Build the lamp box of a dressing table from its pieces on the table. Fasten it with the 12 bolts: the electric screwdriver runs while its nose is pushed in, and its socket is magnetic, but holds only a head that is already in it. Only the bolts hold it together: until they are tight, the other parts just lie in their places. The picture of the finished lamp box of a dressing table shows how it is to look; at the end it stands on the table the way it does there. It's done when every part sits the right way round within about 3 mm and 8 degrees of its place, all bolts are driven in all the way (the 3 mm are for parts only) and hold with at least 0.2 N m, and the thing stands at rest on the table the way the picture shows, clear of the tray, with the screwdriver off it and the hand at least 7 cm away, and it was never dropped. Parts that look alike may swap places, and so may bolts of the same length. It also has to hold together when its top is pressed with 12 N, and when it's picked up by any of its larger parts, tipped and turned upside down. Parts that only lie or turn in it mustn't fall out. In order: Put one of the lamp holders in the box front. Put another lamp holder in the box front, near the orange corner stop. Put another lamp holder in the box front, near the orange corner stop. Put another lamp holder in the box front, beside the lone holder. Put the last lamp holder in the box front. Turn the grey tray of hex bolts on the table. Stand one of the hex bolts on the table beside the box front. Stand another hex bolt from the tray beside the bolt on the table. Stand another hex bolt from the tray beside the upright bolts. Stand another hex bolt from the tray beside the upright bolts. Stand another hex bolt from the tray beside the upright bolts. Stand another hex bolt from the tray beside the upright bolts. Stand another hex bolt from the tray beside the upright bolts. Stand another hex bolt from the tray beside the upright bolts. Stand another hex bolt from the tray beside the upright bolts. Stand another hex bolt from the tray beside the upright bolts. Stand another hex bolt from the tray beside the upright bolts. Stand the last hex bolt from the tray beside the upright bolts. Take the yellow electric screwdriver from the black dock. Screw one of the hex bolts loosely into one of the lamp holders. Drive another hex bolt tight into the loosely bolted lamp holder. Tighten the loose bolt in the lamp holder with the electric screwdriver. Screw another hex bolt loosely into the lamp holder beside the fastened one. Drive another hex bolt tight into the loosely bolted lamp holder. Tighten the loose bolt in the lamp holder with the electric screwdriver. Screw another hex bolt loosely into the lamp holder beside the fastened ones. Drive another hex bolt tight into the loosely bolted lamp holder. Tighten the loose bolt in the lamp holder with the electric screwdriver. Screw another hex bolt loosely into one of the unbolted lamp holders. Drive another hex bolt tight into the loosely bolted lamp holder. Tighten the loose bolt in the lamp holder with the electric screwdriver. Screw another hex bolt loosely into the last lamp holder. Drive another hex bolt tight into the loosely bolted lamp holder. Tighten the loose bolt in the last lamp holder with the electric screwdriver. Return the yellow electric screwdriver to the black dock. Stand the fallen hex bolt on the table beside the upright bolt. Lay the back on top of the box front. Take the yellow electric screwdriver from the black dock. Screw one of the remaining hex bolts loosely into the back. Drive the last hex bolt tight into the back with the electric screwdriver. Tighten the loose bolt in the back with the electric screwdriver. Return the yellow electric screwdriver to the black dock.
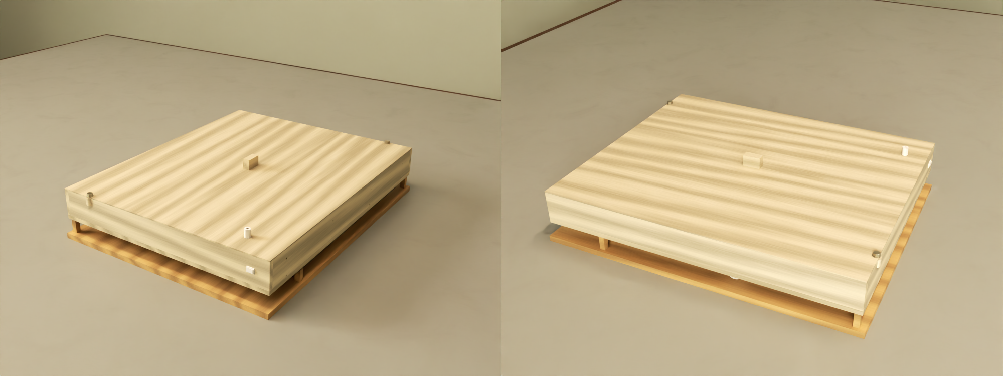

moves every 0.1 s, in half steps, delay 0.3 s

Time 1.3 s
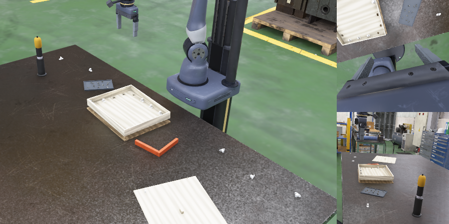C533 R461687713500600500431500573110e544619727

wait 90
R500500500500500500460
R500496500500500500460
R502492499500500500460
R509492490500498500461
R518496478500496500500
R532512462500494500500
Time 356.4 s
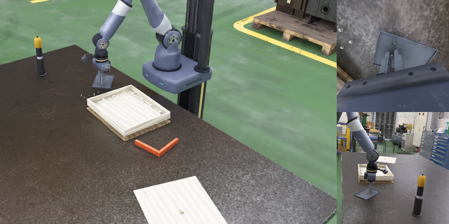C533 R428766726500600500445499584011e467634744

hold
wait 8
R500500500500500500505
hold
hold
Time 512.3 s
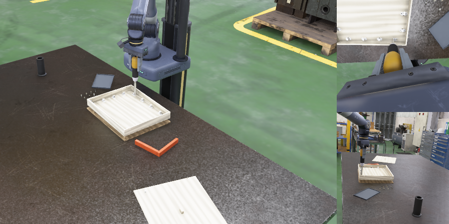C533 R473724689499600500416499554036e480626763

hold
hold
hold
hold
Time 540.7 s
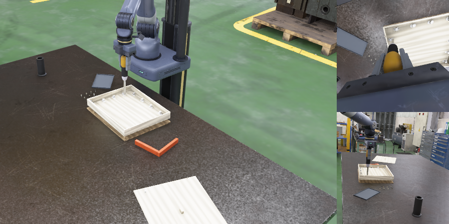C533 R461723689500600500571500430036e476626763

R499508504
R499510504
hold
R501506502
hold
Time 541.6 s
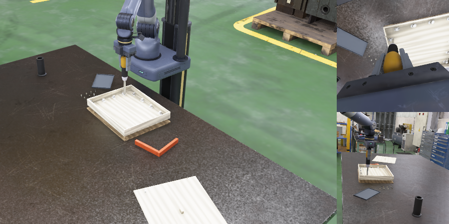C533 R461724689500600500571500430036e476626763

hold
R501502502
hold
hold
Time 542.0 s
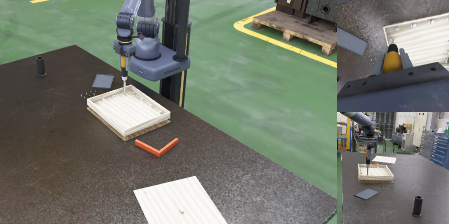C533 R461723689499600500571500430036e476626763

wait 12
R500502502
R500500502
R500498502
R500496502
R500496502
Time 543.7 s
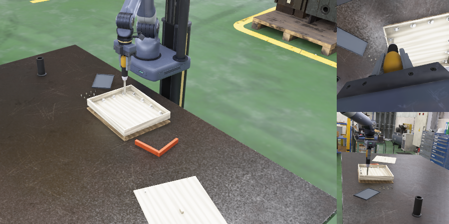C533 R461723689500600500571500430036e476626763

hold
R501496502
hold
hold
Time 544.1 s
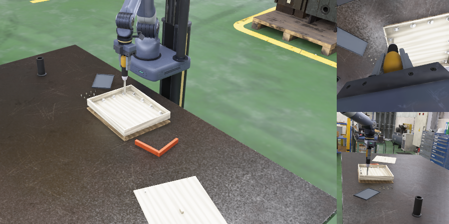C533 R461723689500600500571500430036e476626763

R500498502
R500500502
R500502502
R500504502
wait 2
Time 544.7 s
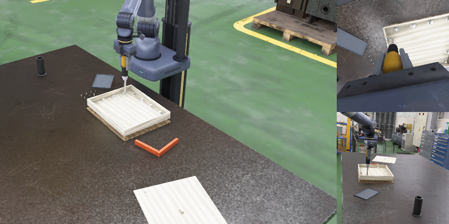C533 R461723689500600500571500430036e477626763

R500506502
R499510504
R500510502
hold
hold
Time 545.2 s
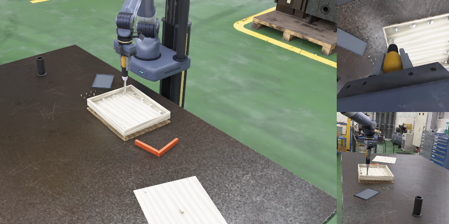C533 R461723689500600500571500430036e476626763

hold
R497502503
R499500504
R499500504
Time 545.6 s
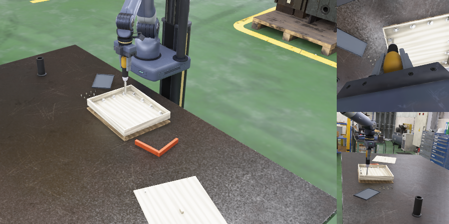C533 R462724689501600500572499430036e476626762

hold
hold
hold
hold
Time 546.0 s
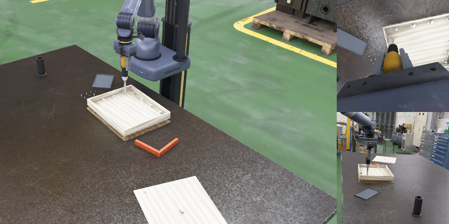C533 R461723689500600500571500430036e477626763

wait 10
R500502502
R500500502
R500496502
R499496504
hold
hold
hold
hold
R500498502
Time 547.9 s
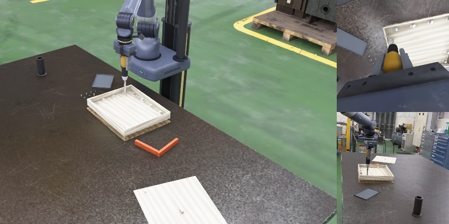C533 R461723689500600500571500430036e477626763

R500500502
hold
R499502504
hold
R499506504
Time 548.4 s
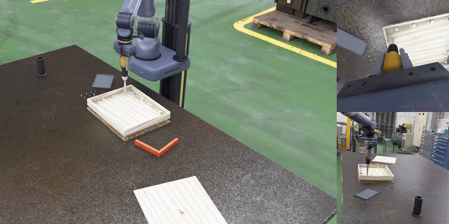C533 R461723689500600500571500430036e476626763

R500510502
R500510502
hold
hold
hold
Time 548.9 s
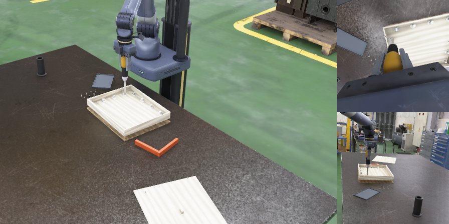C533 R461724689500600499571500430036e476626763

R501502504
R501498504
hold
R500502502502500499500
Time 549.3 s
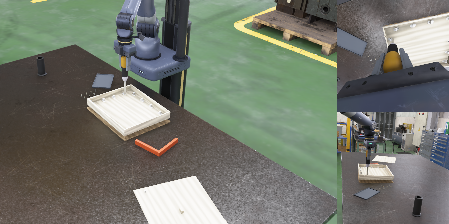C533 R461724689500600500572500430036e476626763

hold
hold
hold
hold
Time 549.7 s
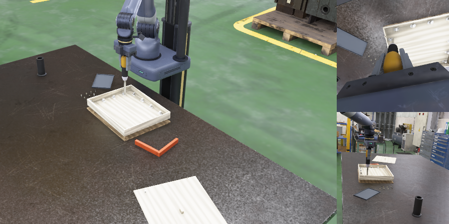C533 R461723689500600500571500430036e477626763

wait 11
R499508504
R499510504
hold
hold
hold
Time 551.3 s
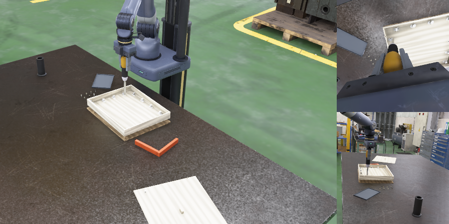C533 R461724689500600500572500430036e476626763

R499504504
R499500504
R499496504
hold
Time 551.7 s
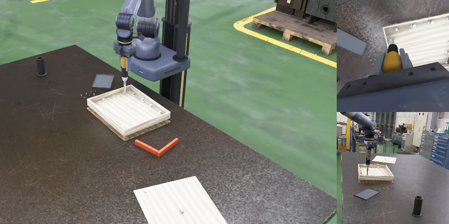C533 R461724689500600500572500430036e476626762

hold
hold
hold
hold
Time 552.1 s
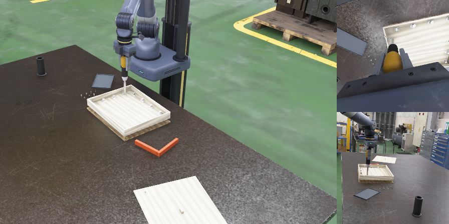C533 R461724689500600500572500430036e476626763

hold
hold
hold
hold
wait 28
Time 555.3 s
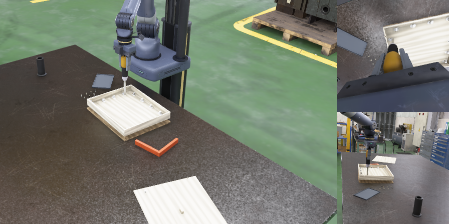C533 R461724689500600499571499430036e476626763

hold
hold
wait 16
R501498504
R501492504
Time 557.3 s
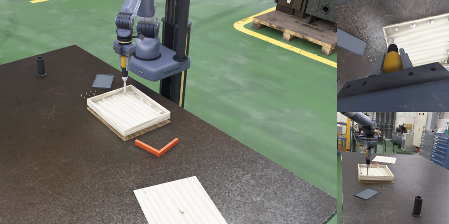C533 R461724689500600499571499430036e476626763

R499480504
R497466503
R491452504500504500500
R476452507500510500500
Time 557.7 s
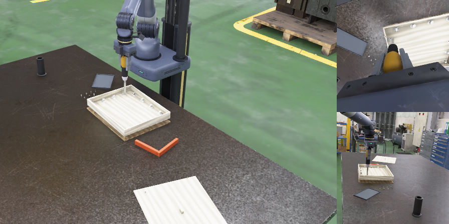C533 R461723689500600500571500430036e477626763

R441470513500522500500
R413494518500534500500
R403508520500540500500
R403516518500540502500
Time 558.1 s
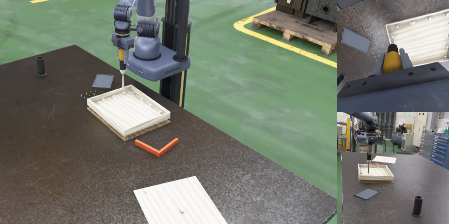C533 R457714690500600500567500426036e476625766

R407520519500536502500
R420522518500530500500
R439524514500524500500
R459526509500518502500
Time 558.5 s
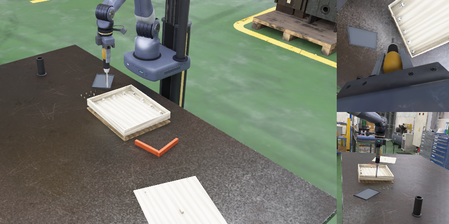C533 R437717694500600500544500410036e470626765

R478522507500510502500
R490518506
R497508503
R500502502
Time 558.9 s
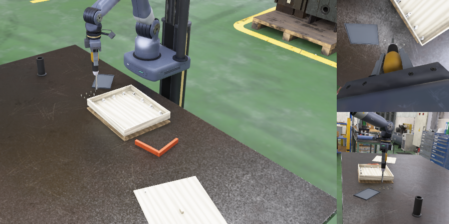C533 R424723696500600500528500404036e464628763

hold
hold
hold
hold
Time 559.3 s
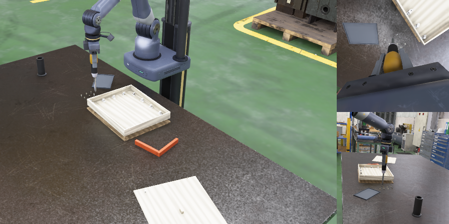C533 R424725697500600500527500404036e463629762

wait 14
R500498502
R496500501
R494502501
R492504500
R492504500
R496504501
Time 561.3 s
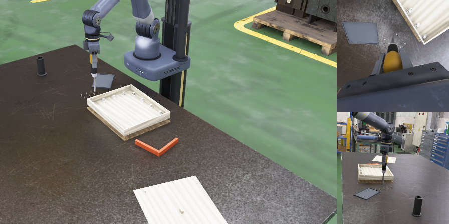C533 R423726697500600500528500404036e462629761

R500502502
R500502502
R500502502
hold
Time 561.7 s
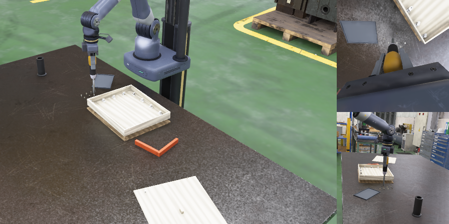C533 R422727696500600500528500404036e461630760

hold
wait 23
R500502502
R501506504498502500500
R501506504498512500500
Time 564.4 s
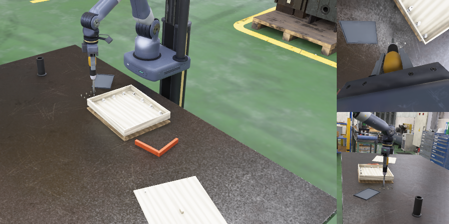C533 R422728696500600500528500404036e461630760

R501502504500526500500
R501500502500546500500
R501500502500564500500
R500502502500574498500
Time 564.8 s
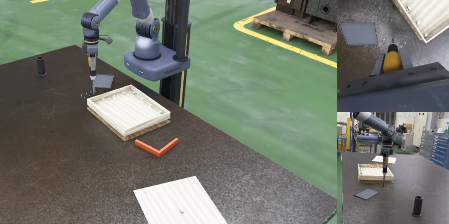C533 R422729696500600499521499402036e461630760

R500502502500580498500
R501502502500584500500
R501500502500586500500
R500500502500588498500
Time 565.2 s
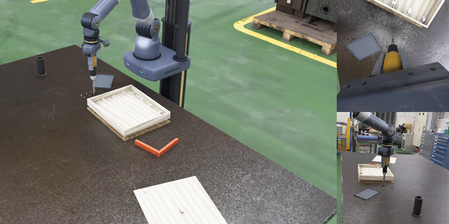C533 R422729696500600499473499404036e461630760

R500502502500586498500
R500502502500588500500
R500500502500586500500
R500500502500586498500
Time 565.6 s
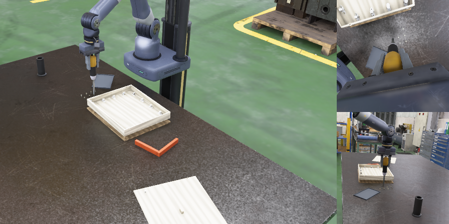C533 R422729696500600499420499440036e461630760

R500502502500584498500
R500502502500584500500
R501502502500582500500
R500502502500578500500
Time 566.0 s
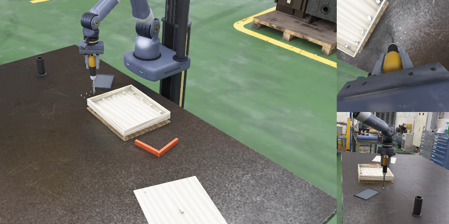C533 R421729696500600500400500500036e461630760

R500502502500572500500
R500502502500552500500
R500504502
R500504502500504500500
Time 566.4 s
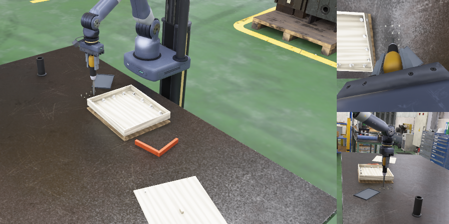C533 R421729696499600500418500557036e461630760

hold
hold
hold
hold
hold
